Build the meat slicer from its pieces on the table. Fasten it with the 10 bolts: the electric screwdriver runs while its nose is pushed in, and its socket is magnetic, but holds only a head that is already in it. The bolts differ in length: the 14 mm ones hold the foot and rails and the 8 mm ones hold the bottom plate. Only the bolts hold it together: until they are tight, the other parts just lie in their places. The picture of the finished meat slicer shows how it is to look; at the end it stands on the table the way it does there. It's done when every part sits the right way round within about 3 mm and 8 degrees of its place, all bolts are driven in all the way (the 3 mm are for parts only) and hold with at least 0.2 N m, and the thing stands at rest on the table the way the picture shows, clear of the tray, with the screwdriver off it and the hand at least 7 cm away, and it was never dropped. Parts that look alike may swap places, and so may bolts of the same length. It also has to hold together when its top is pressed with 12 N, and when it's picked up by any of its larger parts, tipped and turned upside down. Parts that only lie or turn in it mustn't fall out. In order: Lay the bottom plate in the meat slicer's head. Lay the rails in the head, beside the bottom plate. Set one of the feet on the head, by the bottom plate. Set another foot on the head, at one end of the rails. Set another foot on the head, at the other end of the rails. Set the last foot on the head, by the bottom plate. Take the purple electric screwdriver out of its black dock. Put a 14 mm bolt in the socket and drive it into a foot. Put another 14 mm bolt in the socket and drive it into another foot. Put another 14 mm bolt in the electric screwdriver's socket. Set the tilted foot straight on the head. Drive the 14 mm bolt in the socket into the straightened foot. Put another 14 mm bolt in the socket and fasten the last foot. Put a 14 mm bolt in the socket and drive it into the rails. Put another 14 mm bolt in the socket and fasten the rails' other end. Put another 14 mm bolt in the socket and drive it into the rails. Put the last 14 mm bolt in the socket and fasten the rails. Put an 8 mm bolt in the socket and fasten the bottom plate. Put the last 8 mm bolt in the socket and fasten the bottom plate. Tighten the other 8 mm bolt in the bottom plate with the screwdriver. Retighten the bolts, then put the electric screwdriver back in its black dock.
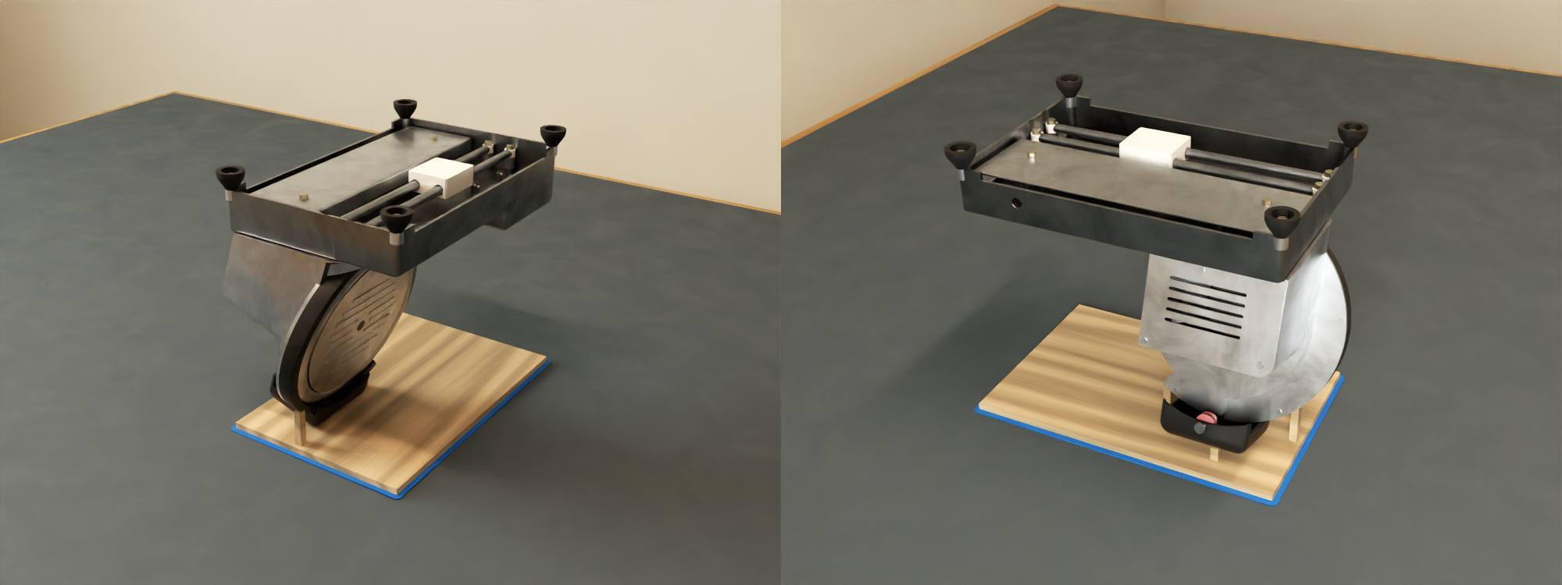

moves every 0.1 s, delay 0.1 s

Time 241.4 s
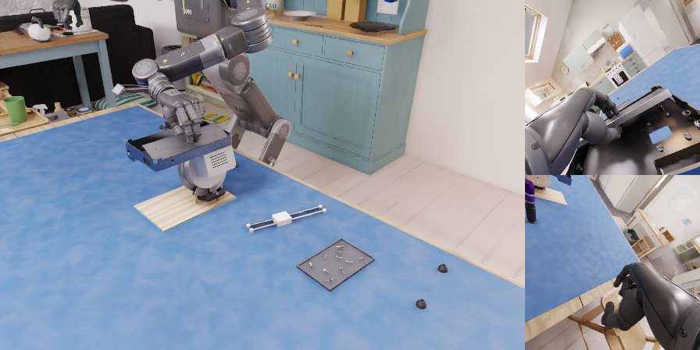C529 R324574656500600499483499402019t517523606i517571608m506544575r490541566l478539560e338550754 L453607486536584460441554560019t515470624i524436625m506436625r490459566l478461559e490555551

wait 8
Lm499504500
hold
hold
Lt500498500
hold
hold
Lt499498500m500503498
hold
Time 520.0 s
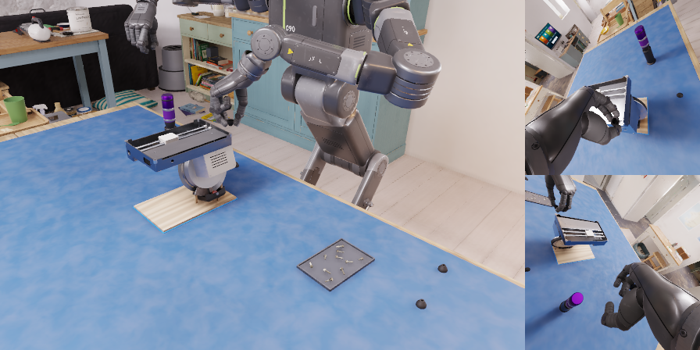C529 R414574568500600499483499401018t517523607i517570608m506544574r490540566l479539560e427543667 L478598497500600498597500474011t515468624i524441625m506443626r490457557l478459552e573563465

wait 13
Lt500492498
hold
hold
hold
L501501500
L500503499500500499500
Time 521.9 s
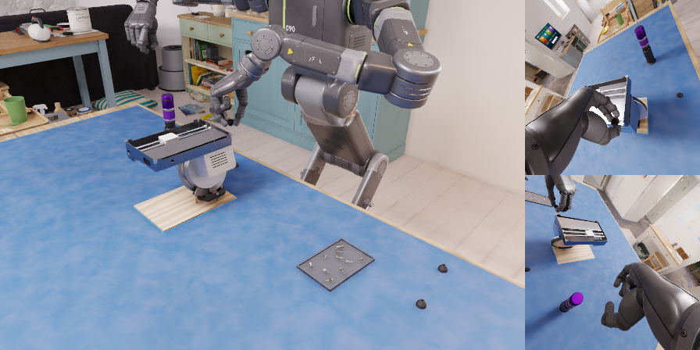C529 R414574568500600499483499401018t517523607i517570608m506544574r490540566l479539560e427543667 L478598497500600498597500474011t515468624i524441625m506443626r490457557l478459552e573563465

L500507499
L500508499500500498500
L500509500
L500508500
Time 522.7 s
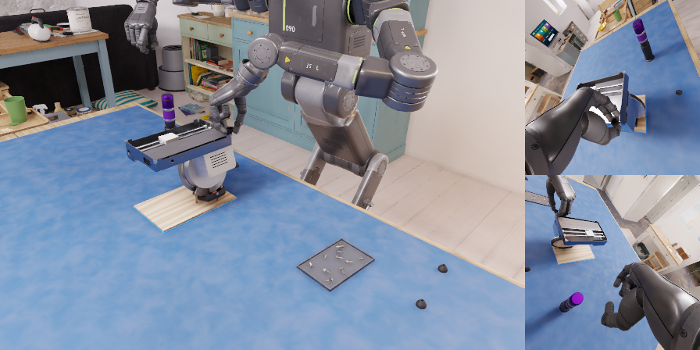C529 R414574568500600499483499401018t517523607i517570608m506544574r490540566l479539560e427543667 L478604496502600498597497474011t515468624i524441625m506443626r490457557l478459552e573565466

Lt500491498
hold
R501499499
Li499502500
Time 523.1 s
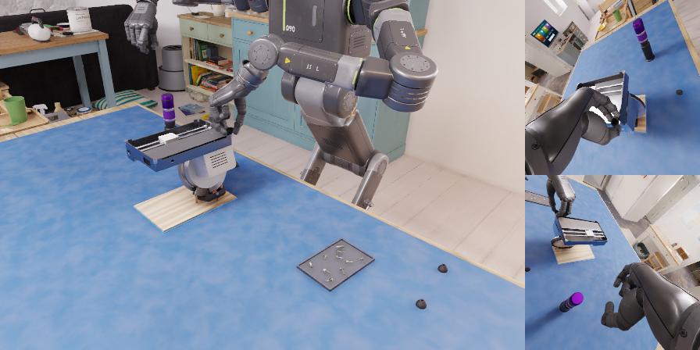C529 R414574568500600499483499401018t517523607i517570608m506544574r490540566l479539560e427543667 L477604496502600498597498474011t514469624i524442625m506443625r490457557l478459552e573565466

hold
hold
hold
L501502499
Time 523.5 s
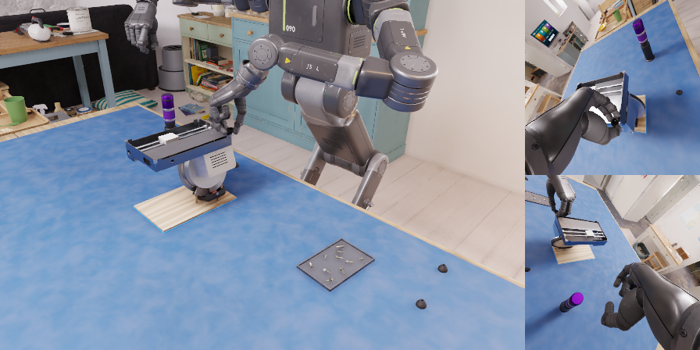C529 R414574568500600499483499401018t517523607i517570608m506544574r490540566l479539560e427543667 L477604496502600499597498474011t514469624i523442625m506443625r490457557l478459552e573565466

hold
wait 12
Lt500494498i500501499m500504498
Lt500499500i500501500m500501500
Lt500501500i500499500m500499500
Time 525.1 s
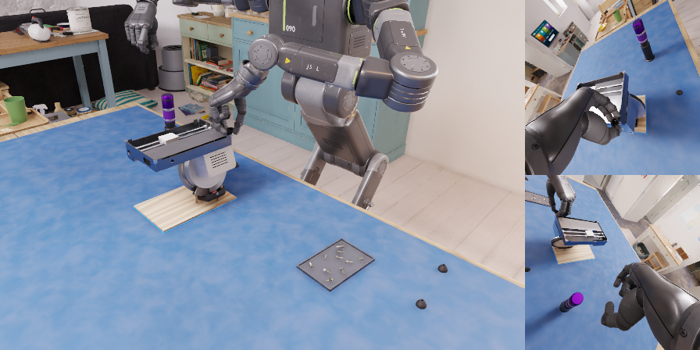C529 R414574568500600499483499401018t517523607i517570608m506544574r490540566l479539560e427543667 L477604496502600499597498474012t514469624i524442625m506443625r490457557l478459552e573565466

Lt500501500i500498500m500498500
Lt500501500i500497500m500498500
Lt500501500m500498500
Li500497501
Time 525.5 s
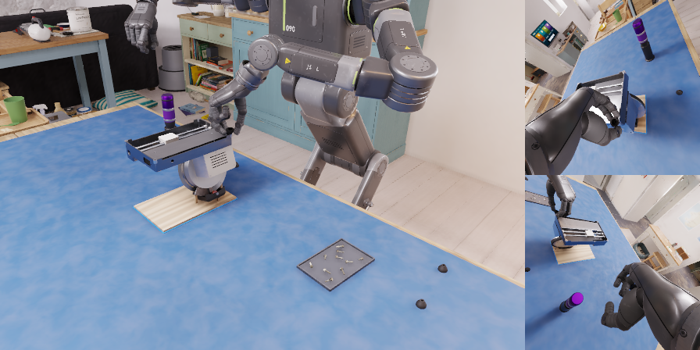C529 R414574568500600499483499401018t517523607i517570608m506544574r490540566l479539560e427543667 L477604496502600499597498474015t514471625i523441624m506441626r490457557l478459552e573565466

Li500496501
hold
Lt500499500
Li500495502
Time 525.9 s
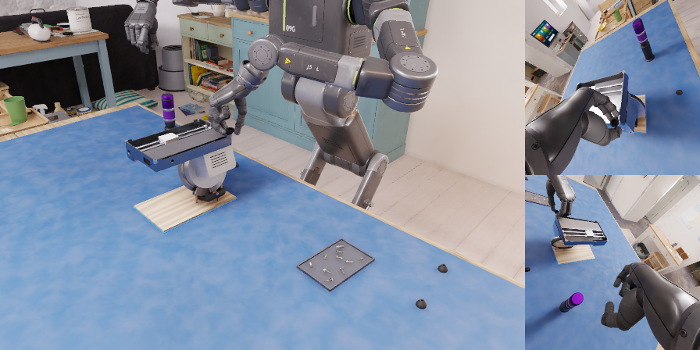C529 R414574568500600499483499401018t517523607i517570608m506544574r490540566l479539560e427543667 L477604496502600499597498474016t514472625i523441624m506440626r490457557l478459552e573565466

hold
Li500495502
Li500494502
hold
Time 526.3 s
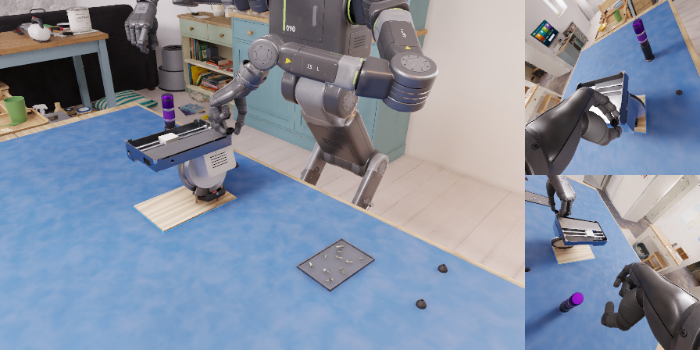C529 R414574568500600499483499401018t517523607i517570608m506544574r490540566l479539560e427543667 L478604496502600499597498474016t514471625i523440625m506440626r490457557l478459552e573565466

hold
Li501494501
hold
Li502494501
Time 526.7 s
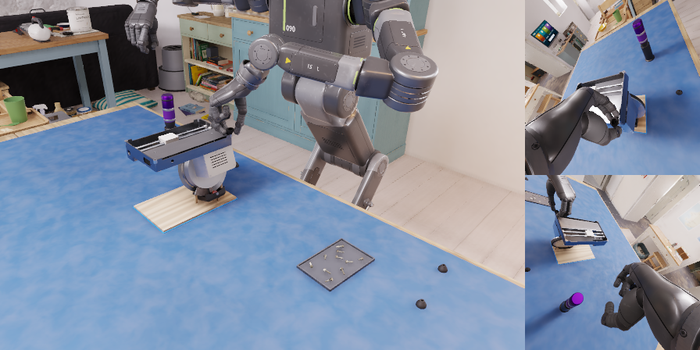C529 R414574568500600499483499401018t517523607i517570608m506544574r490540566l479539560e427543667 L478604496502600499597498474016t514471625i523440625m506440626r490457557l478459552e573565466

Lt500502500i501492501m500498500
Lt500507500i501484501m500489500r500501502l500500502
Lt501509500i501479501m500487500r500502506l500500503
Li500489500l500501503
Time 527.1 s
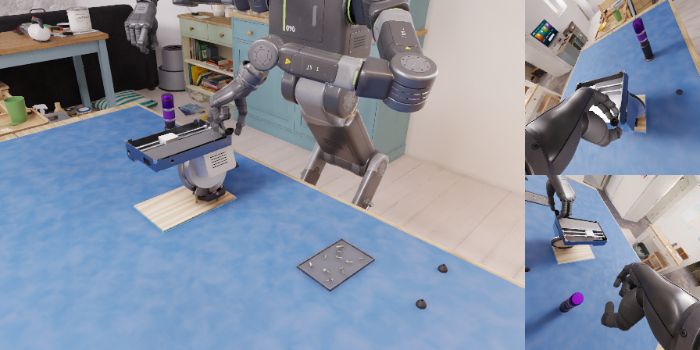C529 R414574568500600499483499401018t517523607i517570608m506544574r490540566l479539560e427543667 L478604496502600498597497474029t514475625i524429626m506434626r490458558l478459553e573565466

Li500501500r500501503l501503504
Lr500500502l501502504
Li500505500r500500502l501501504
L501497500l500500502
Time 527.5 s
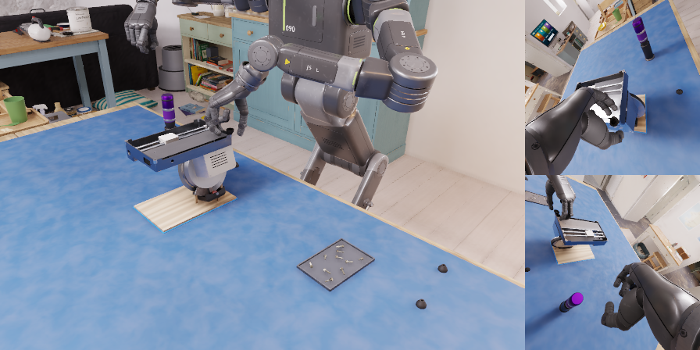C529 R414574568500600499483499401018t517523607i517570608m506544574r490540566l479539560e427543667 L477605496502600498597497474039t515480625i524425626m506427626r490459563l479461558e573566466

L501495500r500500502l500500501
L501492500r500500502
L502489500
L502486500
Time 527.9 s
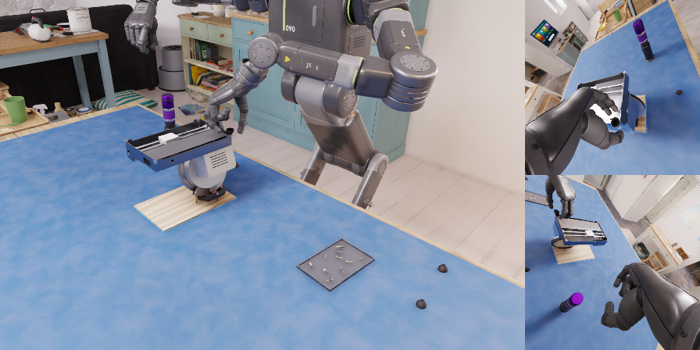C529 R414574568500600499483499401018t517523607i517570608m506544574r490540566l479539560e427543667 L477603496502600498597497474038t515480625i524427626m506426626r490459565l478461559e572565466

L501485500
L501487500
L501491500e499493498
L501495500
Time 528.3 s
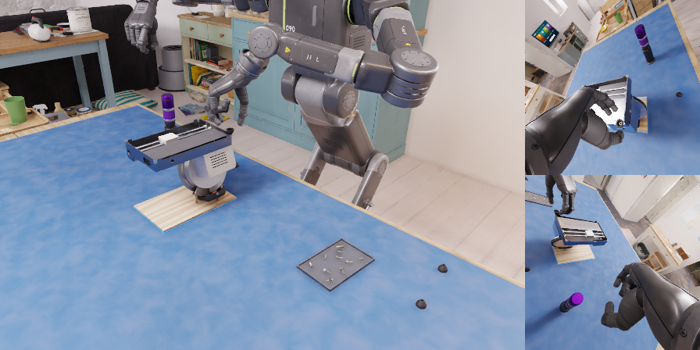C529 R414574568500600499483499401018t517523607i517570608m506544574r490540566l479539560e427543667 L478597496502600498597497474038t515480625i524427626m506426626r490459566l478461559e572563465

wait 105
Li500499500
Lt500504501i499493501m500506497
Lt500515501i496482501m499522483
Lt500525500i494474500m499527466
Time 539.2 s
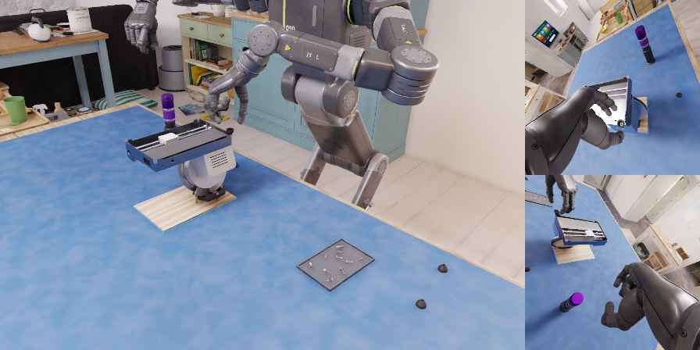C529 R414574568500600499483499401018t517523607i517570608m506544574r490540566l479539560e427543667 L478597496502600498597497474041t515483625i523422626m506430624r490459566l478461559e572561465

Lt500526498i494476497m500520459
Lt500518497i495485497m501508468
Lm501502487
Lm501501494
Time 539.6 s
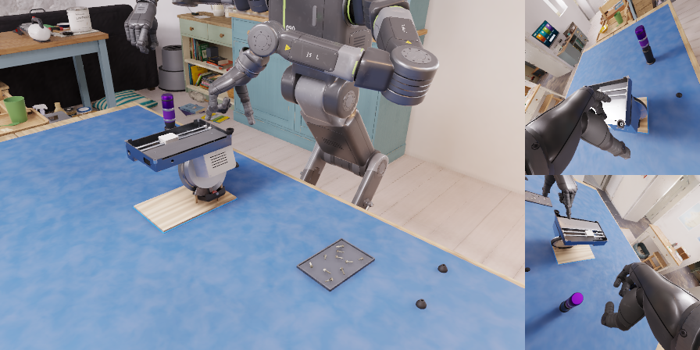C529 R414574568500600499483499401018t517523607i517570608m506544574r490540566l479539560e427543667 L478597496502600498597497474070t515510624i516395624m506456579r490459566l478461559e572561465

Lm500501497
hold
hold
Lm500500499
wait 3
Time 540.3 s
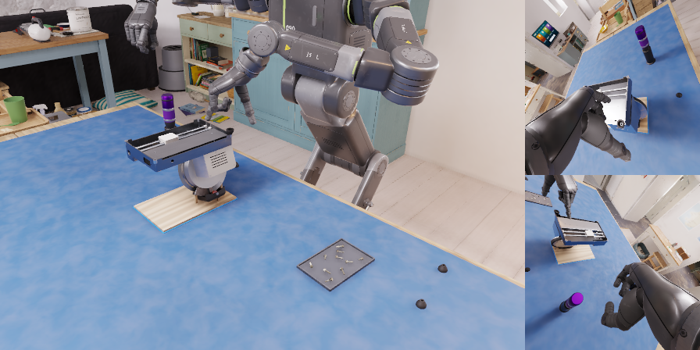C529 R414574568500600499483499401018t517523607i517570608m506544574r490540566l479539560e427543667 L478597496502600498597497474071t515512623i516396624m506457574r490459566l478461559e572561465

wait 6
Lt500499500i499502500
L504499504501502500500t500493501i499507501
L508500509502504501500t500488501i499512501
L514502518504508502500t500486500i500508499
L519503527506512502500t500488495
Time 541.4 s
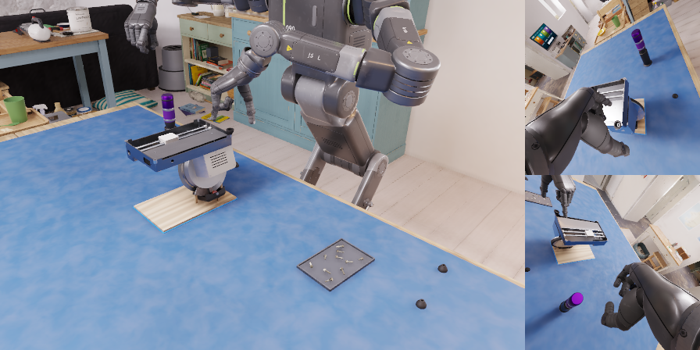C529 R414574568500600499483499401018t517523607i517570608m506544574r490540566l479539560e427543667 L479597499501600500596499470055t515503624i515408627m506457574r490459566l478461559e573562465

L522507537507516502500t500488488i500506491
L523511543507517503500t501488484i501511484
L518518545506516503500t501490487i501511484
L512524544505512502500t501489493i501510490
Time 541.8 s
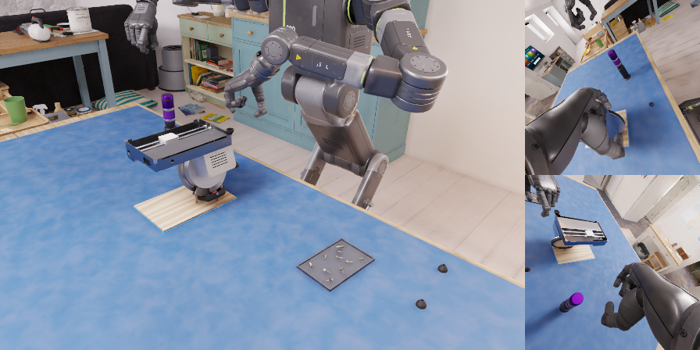C529 R414574568500600499483499401018t517523607i517570608m506544574r490540566l479539560e427543667 L487601514499600509587505451033t516486611i515420614m506457574r490459566l478461559e578565466

L503532541502507501500t500497498i501508497
L496539537500501501500t501495499i501503499
L489544531497495501500i500503500
L486547526496490500500
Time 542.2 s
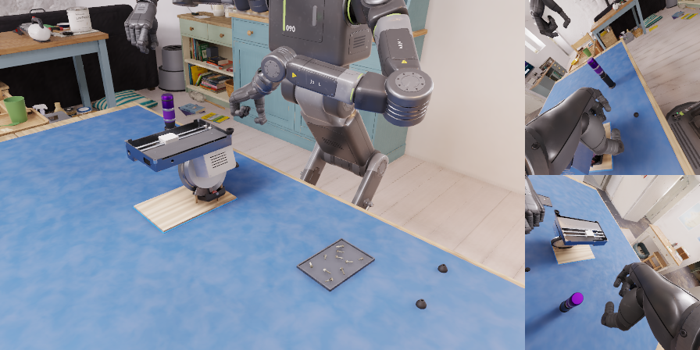C529 R414574568500600499483499401018t517523607i517570608m506544574r490540566l479539560e427543667 L488614530498599511583508445022t517479607i517428608m506457574r490459566l478461559e574575470

L485548523495486499500t499500500i500501500
L485549520494483499500t499500500i501504499m500500499
L487546516494483499500t500496499i501506498m500500497r500500497l501499498
L489543513495485499500t501499500i500499500m500500501r500501500l501500500
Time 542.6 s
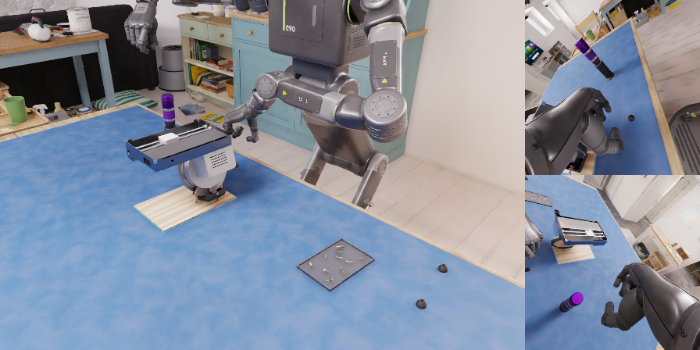C529 R414574568500600499483499401018t517523607i517570608m506544574r490540566l479539560e427543667 L481634539498600504592503461018t516477606i517431607m506457574r490459566l478461559e568589479

L493535508497490499500i499497501m500500501r500500501e494521521
L496527504498494500500t500502501
L499518500l500500501
L500511500
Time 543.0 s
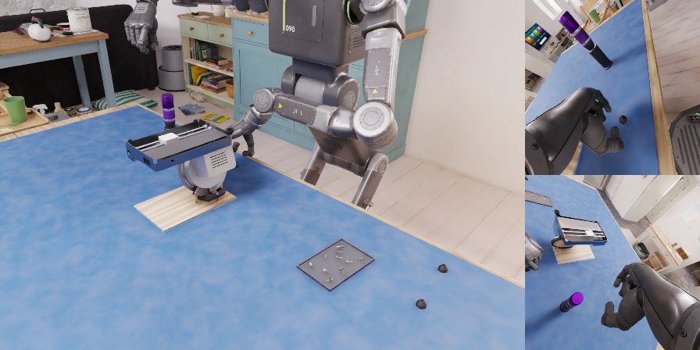C529 R414574568500600499483499401018t517523607i517570608m506544574r490540566l479539560e427544667 L478647542500600500596500473018t517476606i517429608m506457574r490460566l479461559e565599488

L500505499
hold
hold
L501499499
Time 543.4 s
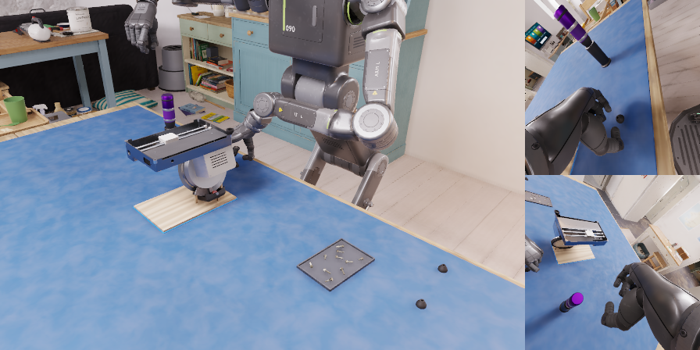C529 R414574568500600499483499401018t517523607i517570608m506544574r490540566l479539560e427544667 L478649542499600499596500473019t517477607i517429608m506457574r490459566l479461560e566600489

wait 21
L500501500
L499505501500499500500
L497510502
L497512502
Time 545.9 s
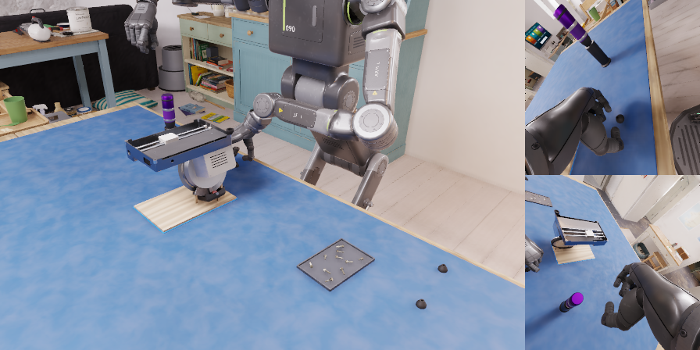C529 R414574568500600499483499401018t517523607i517570608m506544574r490540566l479539560e427544667 L478650542499600499596500474019t517477607i517429608m506457574r490459566l479461560e566600490

L497511501499500500500
L499509501
L500507500
L501505500
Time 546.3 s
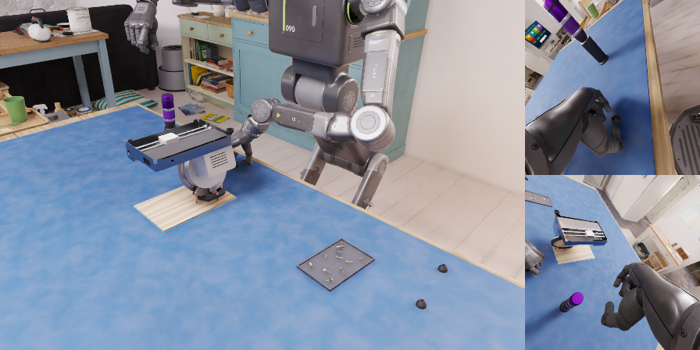C529 R414574568500600499483499401018t517523607i517570608m506544574r490540566l479539560e427544667 L477655543500600498597500474019t517477607i517429608m506457574r490459566l479461560e565602492

L501504499
L501503499
L501503499
hold
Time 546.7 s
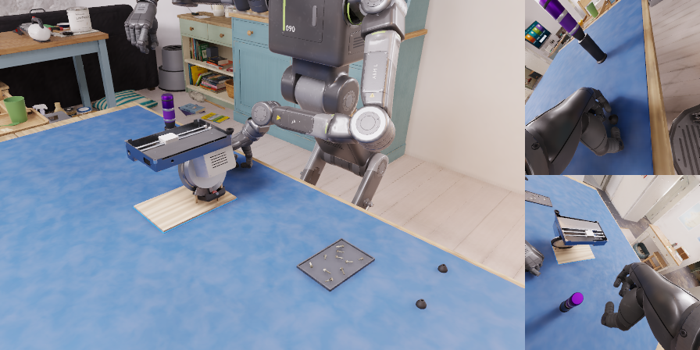C529 R414574568500600499483499401018t517523607i517570608m506544574r490540566l479539560e427544667 L477657543499600498597500474019t517477607i517429607m506457574r490459566l479461560e565602492

hold
Lt500497500i500503501
Lt500497499i500502500r500500499l500500499
Lt500495499i500504499m500500497r500500497l500500497
Lt500496499l501500497
Li500503500m500500497r500500497
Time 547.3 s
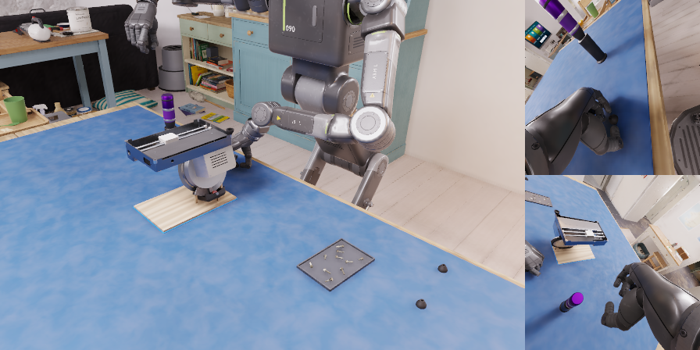C529 R414574568500600499483499401018t517523607i517570608m506544574r490540566l479539560e427544667 L477657543499600498597500474015t517474606i517432607m506457573r490459565l478461559e565603493

Li500502500m500500497r500500497l501499497
Lt500498500i500502500m500500497
Li500502500m500500497r500500497
Lt501498500i500502500m500500497r500499497l500500498
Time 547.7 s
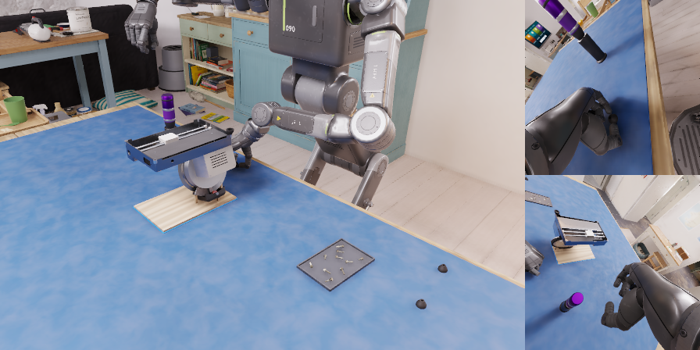C529 R414574568500600499483499401018t517523607i517570608m506544574r490540566l479539560e427544667 L477657543499600498597500474010t517471605i518435606m506457569r490460561l479460555e565603493

Lt501498500i500503500m500500497l500500498
Lt501498500m500500497r500499498l500499498
Lt500498500m500499498r500499498
Lt500497500i500502501
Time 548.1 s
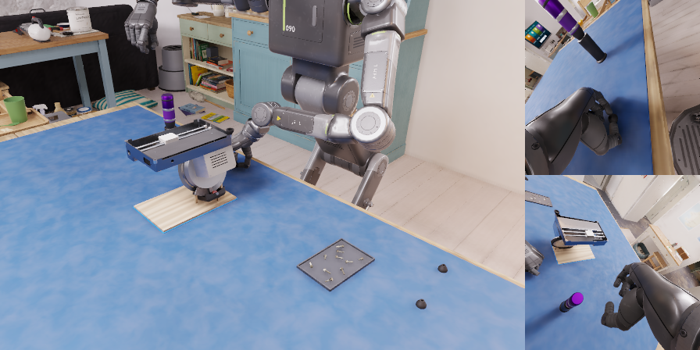C529 R414574568500600499483499401018t517523607i517570608m506544574r490540566l479539560e427544667 L477657543499600498597500474006t518468605i518437606m506457565r490459558l479459552e565603493

Lm500499499r500499499l500499499
Li500503500
Lt500497499
Li501503499
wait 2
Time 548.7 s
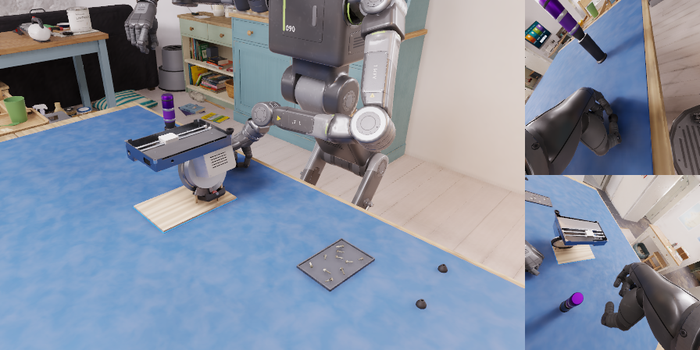C529 R414574568500600499483499401018t517523607i517570608m506544574r490540566l479539560e427544667 L477657543499600498597500474006t517467606i518438607m506455564r490458557l478458551e565603493

hold
L501501500
hold
hold
Lt501497499
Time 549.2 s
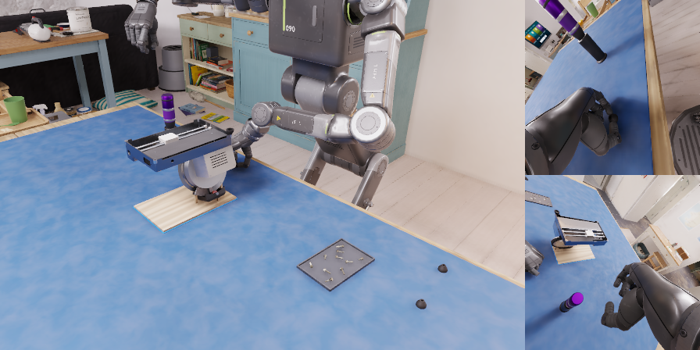C529 R414574568500600499483499401018t517523607i517570608m506544574r490540566l479539560e427544667 L477657543499600498597500474006t518467606i518438606m506455564r490458557l478458551e565603493

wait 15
Rt500499501i500501502m500500501
Rt500494508i500508510m499501511
Rt502482516i502521517m499510532
Rt499472515i502530513m499539546
Rt500472508i505525505m501559537
